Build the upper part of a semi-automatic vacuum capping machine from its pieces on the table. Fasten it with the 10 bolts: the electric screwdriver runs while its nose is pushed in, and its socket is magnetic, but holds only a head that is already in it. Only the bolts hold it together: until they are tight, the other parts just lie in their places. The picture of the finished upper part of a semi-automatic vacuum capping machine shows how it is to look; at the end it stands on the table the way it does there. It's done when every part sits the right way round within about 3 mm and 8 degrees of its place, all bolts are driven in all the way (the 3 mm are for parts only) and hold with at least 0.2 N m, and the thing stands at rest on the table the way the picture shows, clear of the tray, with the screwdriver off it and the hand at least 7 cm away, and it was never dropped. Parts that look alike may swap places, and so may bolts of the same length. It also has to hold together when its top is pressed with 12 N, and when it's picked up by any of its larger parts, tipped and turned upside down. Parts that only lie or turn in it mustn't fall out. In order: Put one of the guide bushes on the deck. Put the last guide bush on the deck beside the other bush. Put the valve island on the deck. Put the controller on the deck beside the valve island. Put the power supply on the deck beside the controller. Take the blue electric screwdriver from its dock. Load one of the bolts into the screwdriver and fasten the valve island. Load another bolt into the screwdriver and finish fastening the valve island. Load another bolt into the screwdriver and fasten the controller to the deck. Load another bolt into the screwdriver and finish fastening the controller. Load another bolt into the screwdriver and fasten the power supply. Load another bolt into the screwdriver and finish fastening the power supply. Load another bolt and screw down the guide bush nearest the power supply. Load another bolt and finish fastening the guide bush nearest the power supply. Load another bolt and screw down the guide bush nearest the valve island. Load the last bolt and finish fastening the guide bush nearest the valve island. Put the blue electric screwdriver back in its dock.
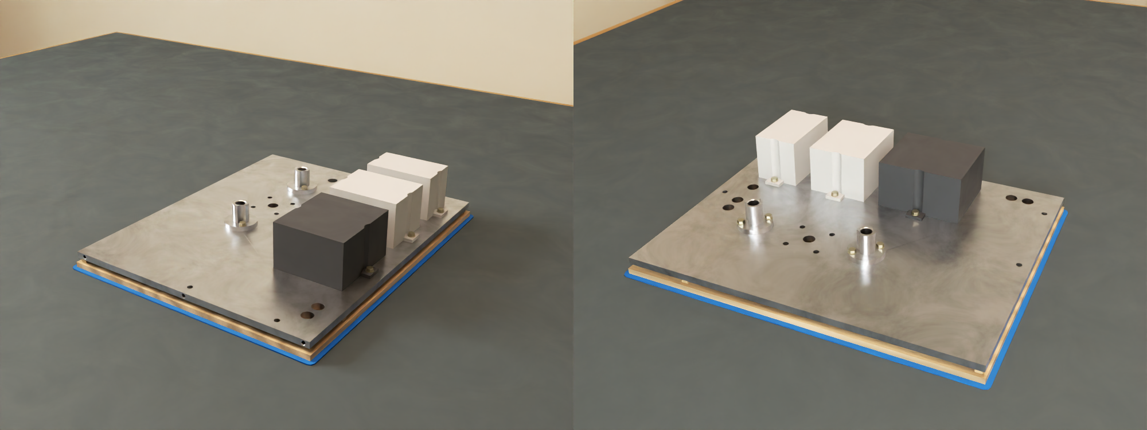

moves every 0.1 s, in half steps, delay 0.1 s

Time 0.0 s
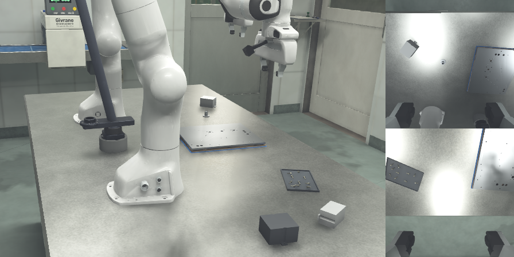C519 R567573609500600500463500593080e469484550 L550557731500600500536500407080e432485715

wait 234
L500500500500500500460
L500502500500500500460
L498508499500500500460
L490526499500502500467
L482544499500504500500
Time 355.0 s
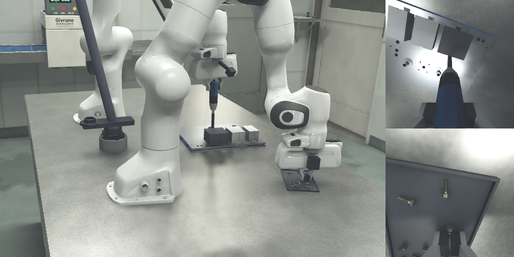C519 R593647565500600500599500512002e531503562 L523598649502600493419498442030e433486702

hold
hold
hold
hold
R500500500500500500506
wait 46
R500500500500500500490
L500500500
R500498500 L500502500
R499488502 L500502500
R497476503502498501500 L500502500
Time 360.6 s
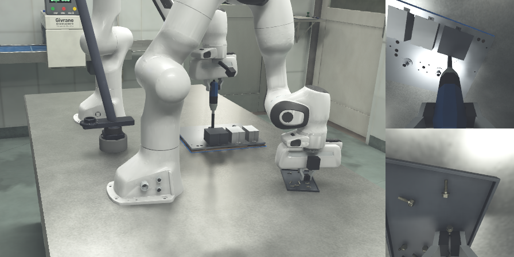C519 R593647565500600500599500512002e531503562 L523598649502600493419498442030e433486702

R490468512508498502500 L500502500
R481464524515496506500 L500504500
R466466540526494511500 L500504500
R454472553535492514500 L500506500
R447478562544490514500 L500508500
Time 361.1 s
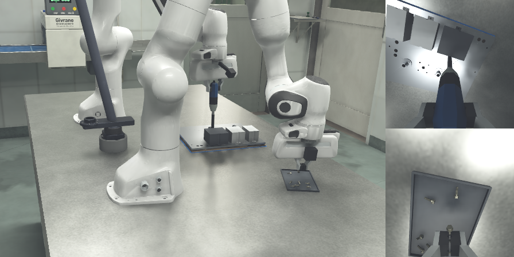C519 R589639571496599511599502515002e524497557 L523599649502600493419498442030e434486702

R446478568546490515500 L500510500
R446476568548490515500 L498510499
R443476569548490515500 L498510499
R444476567548492514500
R444474567548492514500e499498483
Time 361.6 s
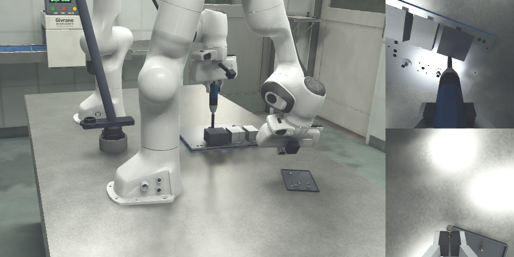C519 R574633588482586548596506526002e519493551 L523600649502600494419498442030e434486701

R446472566549492512500
R446474568549492512500 L500510500
R449478563545494511500
R454480552539494509500
R469486535529496506500
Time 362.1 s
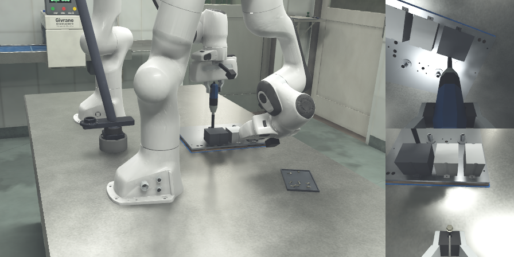C519 R560626606470557576594502535002e520494548 L523600649502600494419498442030e435487701

R484492520517498505500
R493496510508500502500
hold
hold
hold
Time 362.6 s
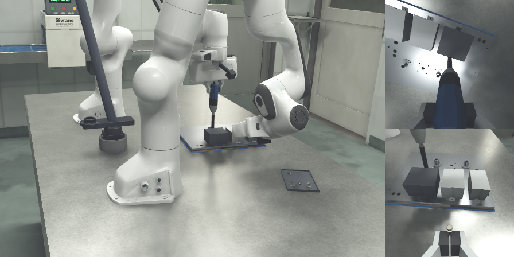C519 R555624611468545583593500536002e522495547 L523600649502600494419498442030e435487701

hold
hold
hold
hold
hold
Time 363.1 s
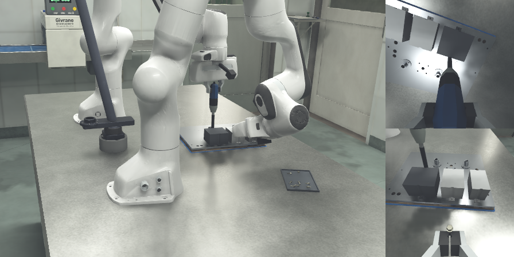C519 R555624611468545583593500536002e522495547 L523600649502600493419498442030e435487701

L498510501
hold
hold
hold
hold
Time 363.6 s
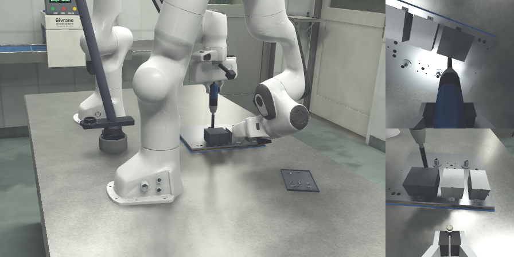C519 R555624611468545583593500536002e522495547 L523600649502600493419498442030e435487701

L500508500
hold
hold
hold
hold
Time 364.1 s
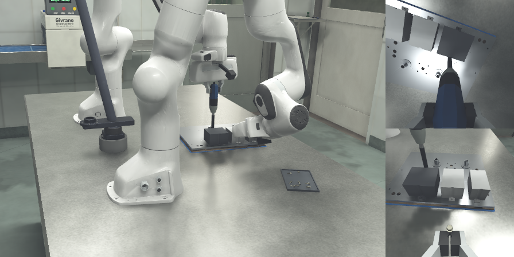C519 R555624611468545583593500536002e522495547 L523600649502600493419498442030e435487701

hold
hold
L498510499
hold
hold
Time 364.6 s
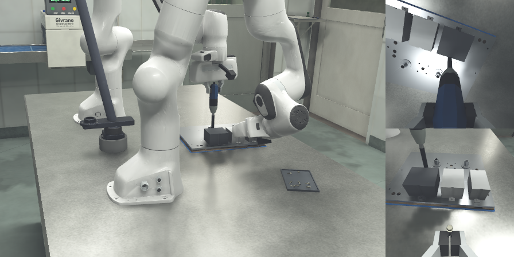C519 R555624611468545583593500536002e522495547 L523601649502600493419498442030e435487701

hold
hold
hold
hold
hold
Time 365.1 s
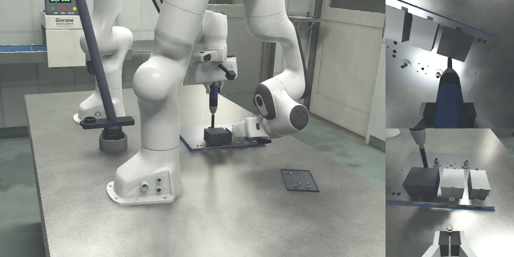C519 R555624611468545583593500536002e522495547 L523601649502600494419498442030e435487701

hold
hold
hold
hold
hold
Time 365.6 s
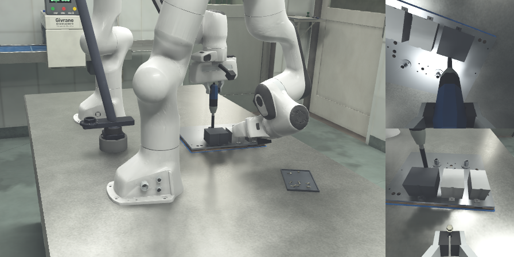C519 R555624611468545583593500536002e522495547 L523601649502600493419498442030e435487701

hold
hold
hold
hold
hold
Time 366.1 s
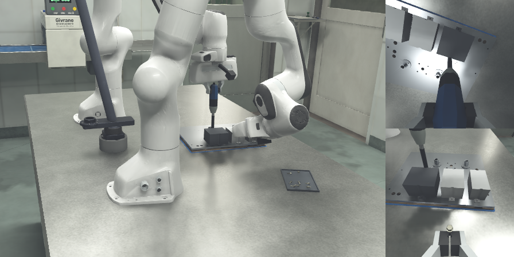C519 R555624611468545583593500536002e522495547 L523601649502600493419498442030e435487701

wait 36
L499506502
L499504502
L499498502
L498488501
L497476503
L498460506
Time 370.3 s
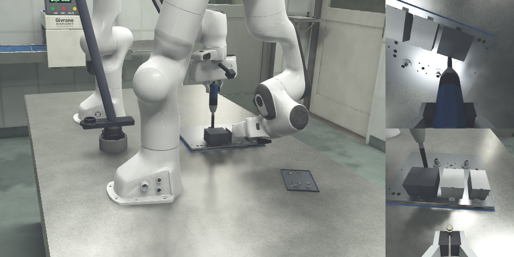C519 R555624611468545583593500536002e522495547 L522599649503600493419498442030e434486701

L500450506
L501448504
L504444499
L510440493498500499500
L527444478495500496500
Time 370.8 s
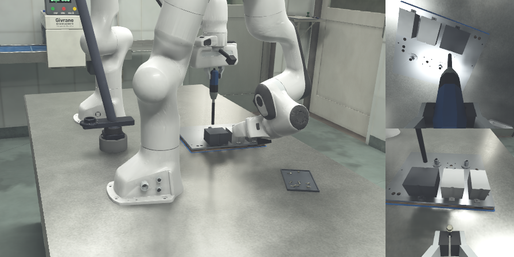C519 R555624611468545583593500536002e522495547 L523586650503600493419498442030e428485706

L544456462491500495500
L557468445487500496500
L564474437485500494500
L567478434486500492500
L567480434486500492500
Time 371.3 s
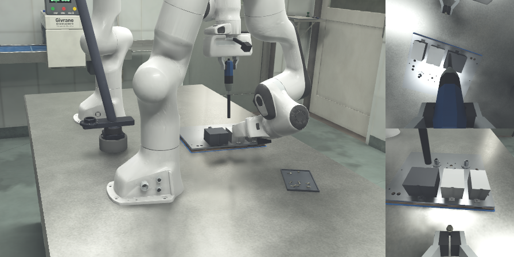C519 R555624611468545583593500536002e522495547 L536576637506598483419495442030e434486702

L558484442487500494500e539520463
L549492451489500495500
L533502466491500493500
L518510482
L508508492
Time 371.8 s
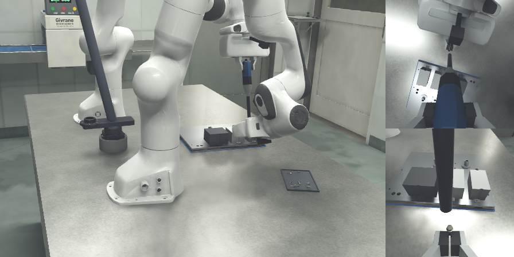C519 R555624611468545583593500536002e522495547 L549574624511596474418494443030e444491693

L503504497
hold
hold
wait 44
L500500500
L500502500
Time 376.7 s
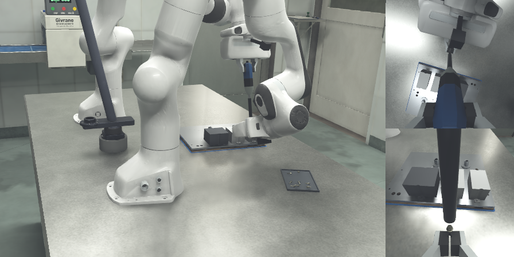C519 R555624611468545583593500536002e522495547 L550575624511596474418494443030e445492692

L500504500
L502506499
L502504499
L501504498
L501502498
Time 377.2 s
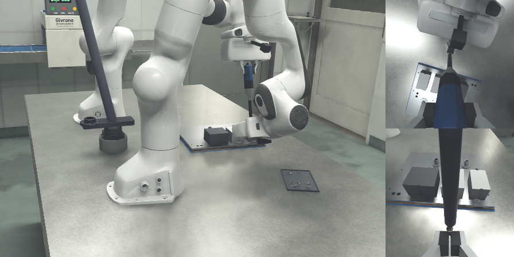C519 R555624611468545583593500536002e522495547 L550577624511596474418494443030e445492692

L501506498
L501506498
L501504498
L501502498
L500502500
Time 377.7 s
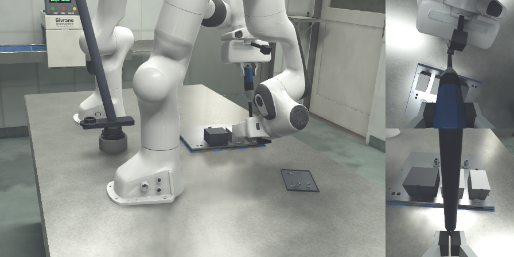C519 R555624611468545583593500536002e522495547 L550578623511596474418494443030e446493691

hold
L498502499
L499500498499490504500
L499500498496476507500
L502500499495466509500
